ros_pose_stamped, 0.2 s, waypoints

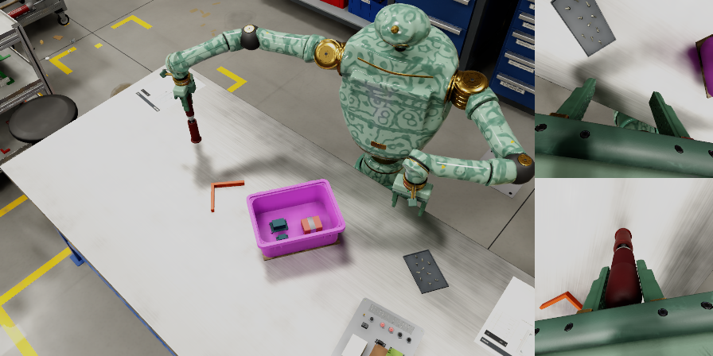R 293 -757 200, -1 0 -100, -97 -26 0, 35. L 430 189 218, 0 0 -100, 0 -100 0, 75. Base. Camera 1448 302 1521, -55 -34 -76, -47 88 -6
right_pose: {position: {x: 0.2930, y: -0.7570, z: 0.2003}, orientation: {x: 0.794, y: -0.608, z: -0.002, w: 0.001}}
right_gripper: {position: 0.0349}
left_pose: {position: {x: 0.4298, y: 0.1894, z: 0.2176}, orientation: {x: -1.000, y: -0.001, z: -0.001, w: 0.002}}
left_gripper: {position: 0.0754}
base: {forward: 0.0000, left: 0.0000, turn_left: 0.000}

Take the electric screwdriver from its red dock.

right_pose: {position: {x: 0.2931, y: -0.7567, z: 0.2307}, orientation: {x: 0.794, y: -0.608, z: -0.001, w: 0.001}}
right_gripper: {position: 0.0222}
left_pose: {position: {x: 0.4299, y: 0.1898, z: 0.2174}, orientation: {x: -1.000, y: -0.001, z: -0.001, w: 0.002}}
